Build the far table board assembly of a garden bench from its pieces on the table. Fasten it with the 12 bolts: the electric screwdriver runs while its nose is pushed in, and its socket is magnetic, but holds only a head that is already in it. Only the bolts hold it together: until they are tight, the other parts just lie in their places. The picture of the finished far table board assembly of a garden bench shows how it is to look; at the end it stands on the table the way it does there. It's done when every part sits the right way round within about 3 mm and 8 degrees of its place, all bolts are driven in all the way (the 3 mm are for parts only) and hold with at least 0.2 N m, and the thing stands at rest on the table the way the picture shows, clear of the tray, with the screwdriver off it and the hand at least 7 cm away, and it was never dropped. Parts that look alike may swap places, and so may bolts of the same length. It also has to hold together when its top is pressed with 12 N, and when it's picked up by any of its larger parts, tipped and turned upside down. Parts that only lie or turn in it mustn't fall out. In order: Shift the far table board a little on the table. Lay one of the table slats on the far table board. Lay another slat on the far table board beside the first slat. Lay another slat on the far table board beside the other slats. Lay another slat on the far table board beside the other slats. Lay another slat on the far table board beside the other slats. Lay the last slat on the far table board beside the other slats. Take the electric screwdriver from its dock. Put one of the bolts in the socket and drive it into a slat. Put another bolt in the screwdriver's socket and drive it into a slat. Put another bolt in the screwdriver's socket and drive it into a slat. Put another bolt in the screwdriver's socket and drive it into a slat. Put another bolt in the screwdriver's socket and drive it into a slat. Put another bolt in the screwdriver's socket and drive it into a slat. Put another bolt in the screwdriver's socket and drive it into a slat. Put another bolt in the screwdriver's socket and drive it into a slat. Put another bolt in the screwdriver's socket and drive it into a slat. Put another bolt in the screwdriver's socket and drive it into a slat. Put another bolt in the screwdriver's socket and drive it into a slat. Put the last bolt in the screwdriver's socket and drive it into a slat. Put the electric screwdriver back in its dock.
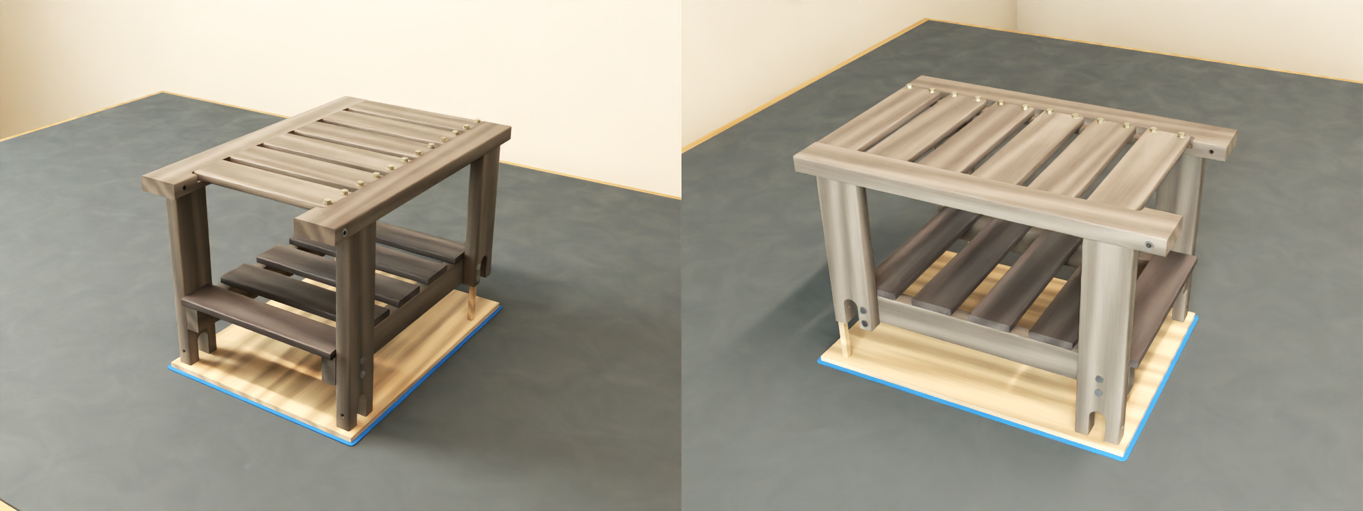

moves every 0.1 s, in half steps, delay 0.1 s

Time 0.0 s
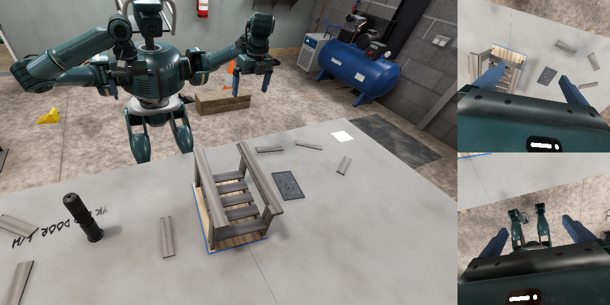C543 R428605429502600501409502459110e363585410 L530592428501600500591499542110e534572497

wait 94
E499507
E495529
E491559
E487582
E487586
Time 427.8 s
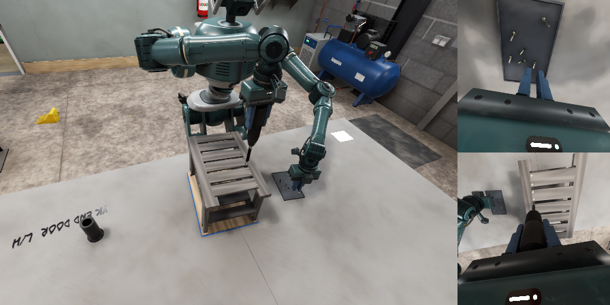C543 R530591379501600501409502459037e459553397 L591676389502600499599498513012e612603461

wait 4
R498500504
R497502507
R497502507
R498500504
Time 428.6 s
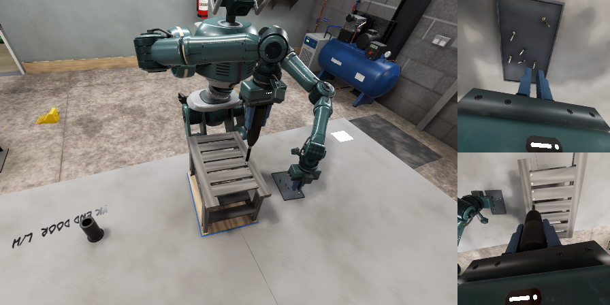C543 R530591379501600501409502459037e458554396 L591676389502600499599498513012e612603461

R500502500
R500502500
R500502500
R500504500
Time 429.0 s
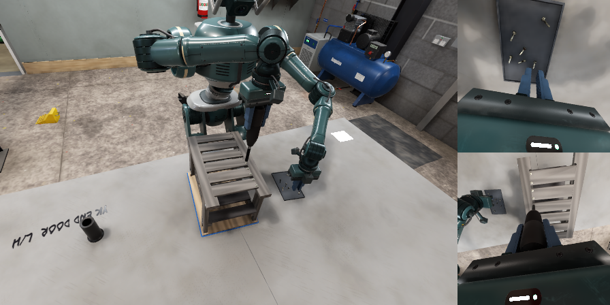C543 R529592380501600501409502459037e458554396 L591676389502600499599498513012e612603461

hold
R500504500
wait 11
R500502500
R500498500
R498498499
R498498499
hold
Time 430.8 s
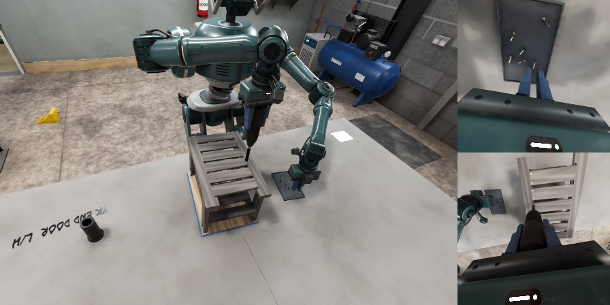C543 R529592380502600501409502459037e458554396 L591676389502600499599498513012e612603461

hold
hold
R500498500
R500500500
R500502500
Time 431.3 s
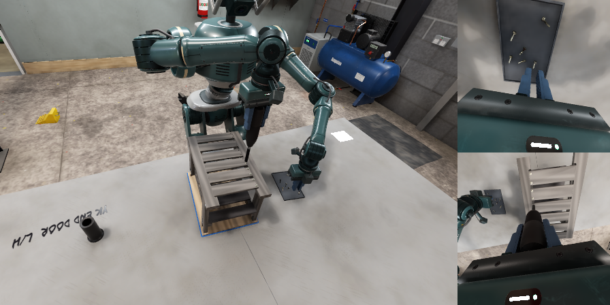C543 R529592380501600501409502459037e458554396 L591676389502600499599498513012e612603461

R500502500
hold
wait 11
R501498503
R501504503
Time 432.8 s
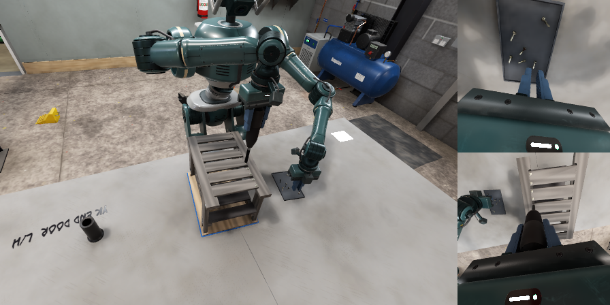C543 R529593379501600501409502459037e458555396 L591676389502600499599498513012e612603461

R500508500
R498510499
R500510500
R500510500
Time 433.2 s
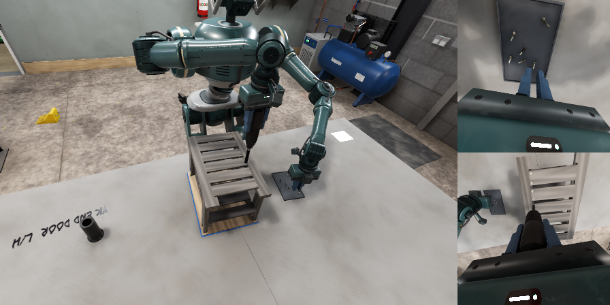C543 R529594380502600501409502459037e457555396 L591676389502600499599498513012e612603461

R501508498500500500500
hold
hold
hold
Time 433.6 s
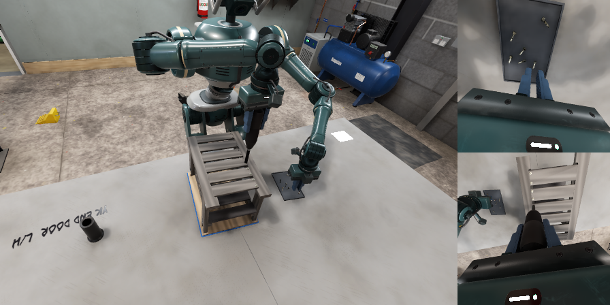C543 R529595380501600501409502459037e457555396 L591676389502600499599498513012e612603461

L500500500
R500508500e501520494
hold
R501508498
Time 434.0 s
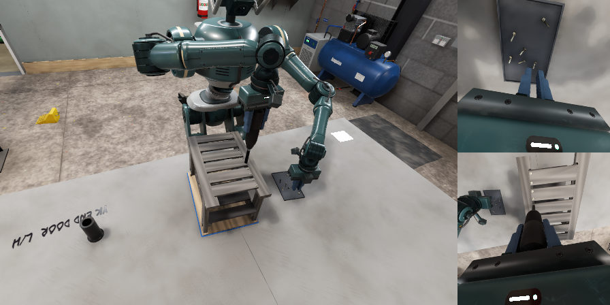C543 R529595380501600501409502459037e457557395 L591676389502600499599498513012e612603461

R501508498
hold
hold
hold
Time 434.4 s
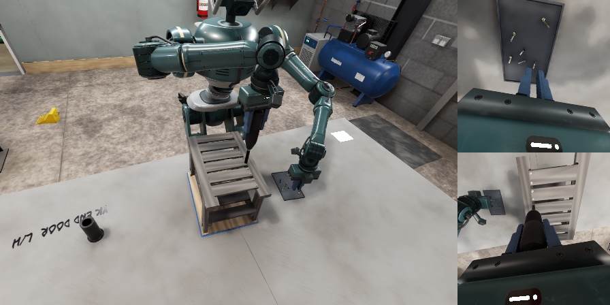C543 R529595380501600501409502459037e458558395 L591676389502600499599498513012e612603461

R500508500
hold
R501508498
hold
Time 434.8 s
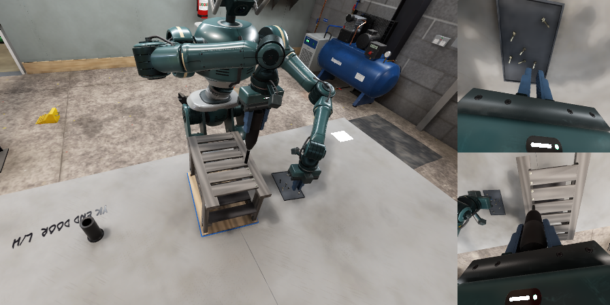C543 R529595380501600501409502459037e457558395 L591676389502600499599498513012e612603461

hold
R500508500
hold
R501508498
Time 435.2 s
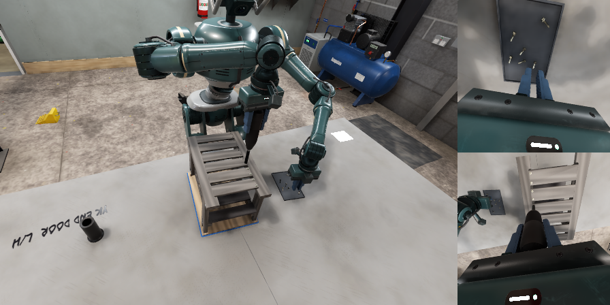C543 R529595380501600501409502459037e458558395 L591676389502600499599498513012e612603461

hold
hold
R500508500
hold
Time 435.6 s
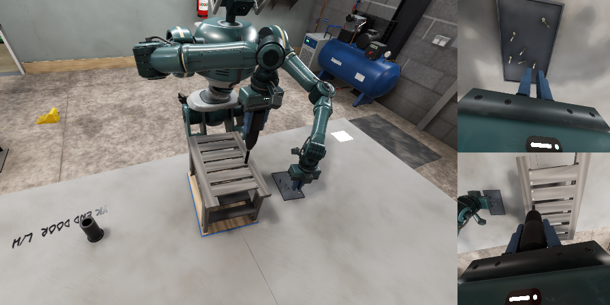C543 R529595380501600501409502459037e458558395 L591676389502600499599498513012e612603461

hold
R501508498
hold
hold
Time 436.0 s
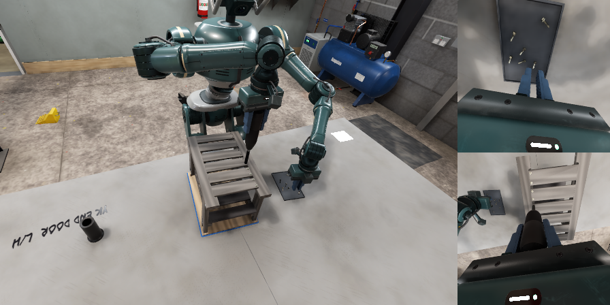C543 R529596380501600501409502459037e457558395 L591676389502600499599498513012e612603461

hold
R500508500
hold
hold
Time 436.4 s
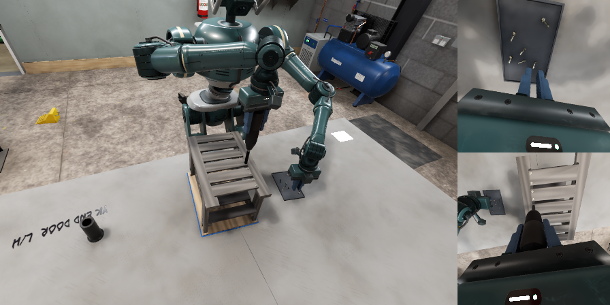C543 R529596380501600501409502459037e457558395 L591676389502600499599498513012e612603461

R501508498
hold
hold
hold
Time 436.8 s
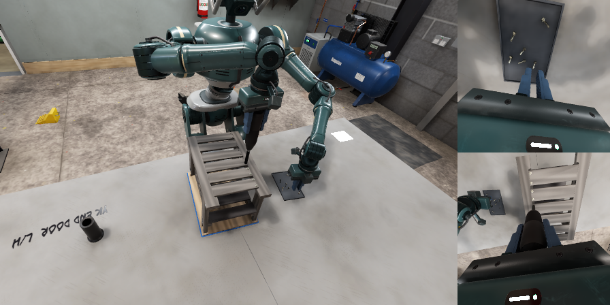C543 R529596380501600501409502459037e458558395 L591676389502600499599498513012e612603461

R500508500
L500500500500500500503
L499506502500504500500
R501508498 L496516505502510501495
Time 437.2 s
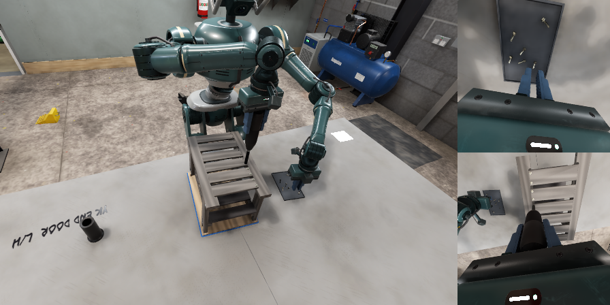C543 R529596380501600501409502459037e457558395 L591676389502600499599498513015e612603461

L496520505502512501500
L497516501
R500508500 L500510500
hold
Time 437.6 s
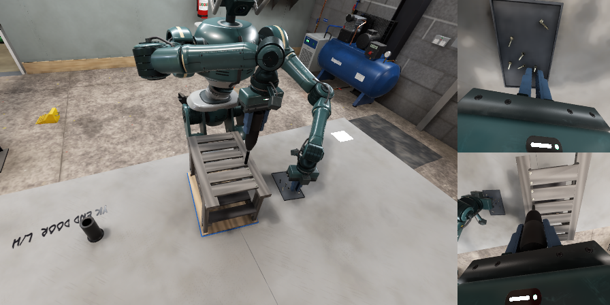C543 R529596380501600501409502459037e458558395 L590679390502600500600498506010e611605461

L502502501
R501508498 L502502501500500500497
hold
hold
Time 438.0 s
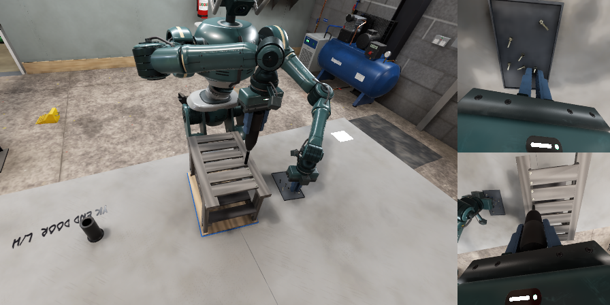C543 R529596380501600501409502459037e457558395 L590680390502600500600498506009e611605461

R500510500
R500508500
L499500502
R501508498 L500500504
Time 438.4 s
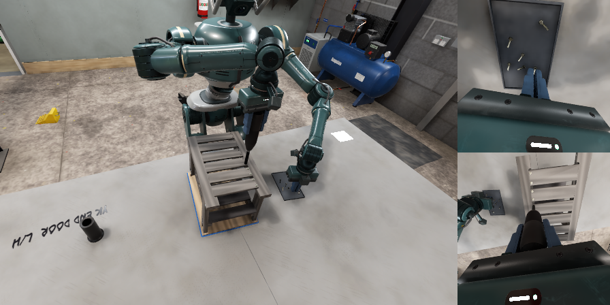C543 R529596380501600501409502459037e457558395 L590680390502600500600498506004e611605461

L500502504
L499504502
hold
L500502500500500500495
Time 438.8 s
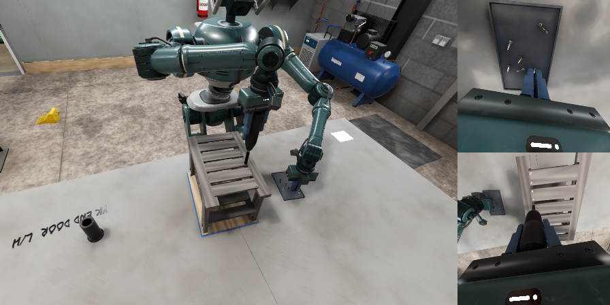C543 R529596380501600501409502459037e457558395 L590680391502600500600498506004e612605462

hold
L501502498
hold
hold
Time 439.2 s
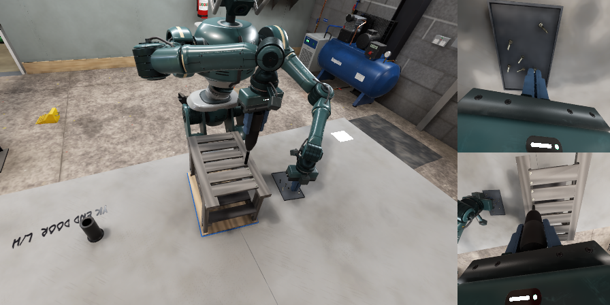C543 R529596380501600501409502459037e457558395 L590680391502600500600498506002e612605462

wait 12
R501506498 L500500500
R501500498 L500492500
R501490498 L498480499
R500482500 L495464502
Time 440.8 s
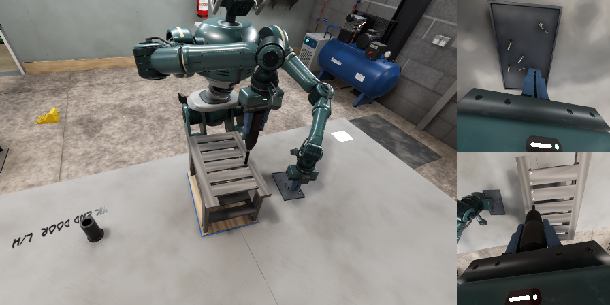C543 R529596380501600501409502459037e458558395 L590679391502600500600498506002e612605462

R502476501 L491450511498492505500
R502470505 L482436520494476517500
R509476519e506478507 L473434527492460532500
R520478539e510466511 L469440530492446542500
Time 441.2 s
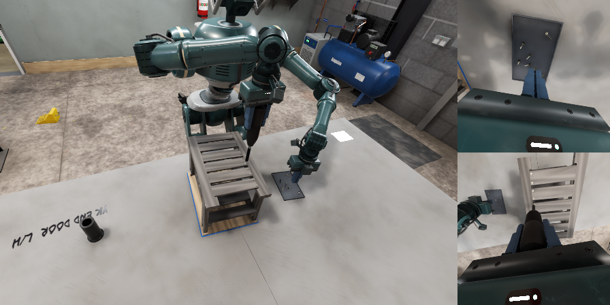C543 R530591380502600501409502459037e458556396 L587667394493600496598508518002e617601466

R530480560 L466444533495436550500
R537480574 L464444536500436555500
R539478579e532476512 L463446538504440559500
R539476579 L463446538510444561500
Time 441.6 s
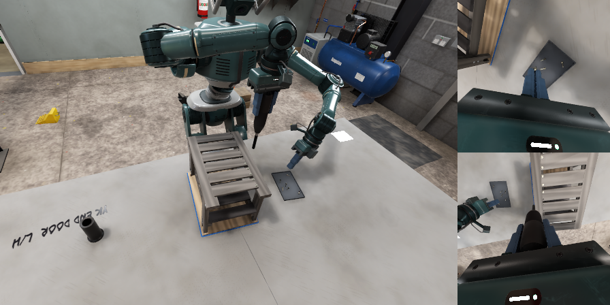C543 R537587394501600501409502459037e462551398 L581655402461590482570541558002e628602481

R540474577 L461444537515446564500
R538474576 L462444536520450564500
R533480569 L462442536525454566500
R526490553 L459442537528460570500e510508561
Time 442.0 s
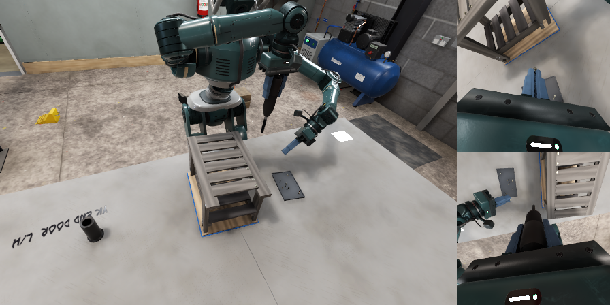C543 R545582411501600501409501459037e471545401 L573644411433567470516553583002e634605497

R519498535 L457442533530464570500
R509502515 L456444529533470569500
L450448524534478570500
R501500498 L441456513533484568500
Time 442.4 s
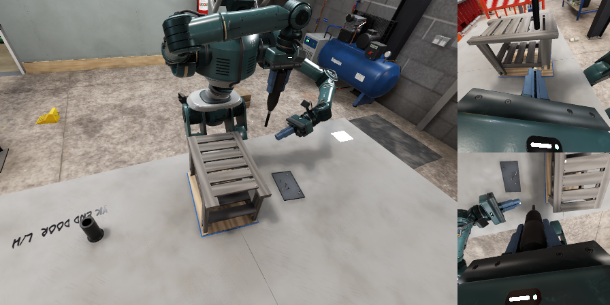C543 R549582417502600501409502459037e476543403 L563632419414534462470527591002e635608509

L439468499526490553500
L446486489516496529500
L460500486507498510500
L478502490
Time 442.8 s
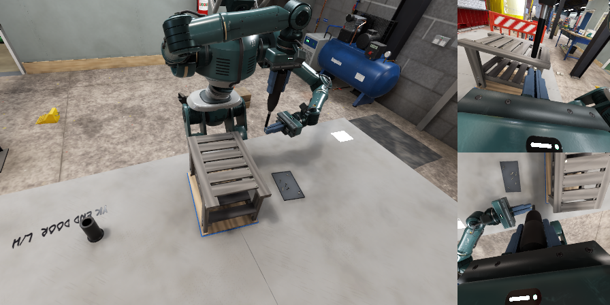C543 R549582417502600501409502459037e476544403 L550627419409512460460500592002e631615509

L491502496
hold
L498502499
hold
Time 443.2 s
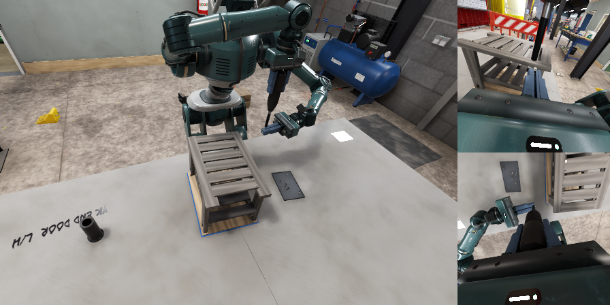C543 R549583417502600501409502459037e476544403 L548628418409512459459500591002e630616507

L500500500
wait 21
R499498502
R497504503
R495512506
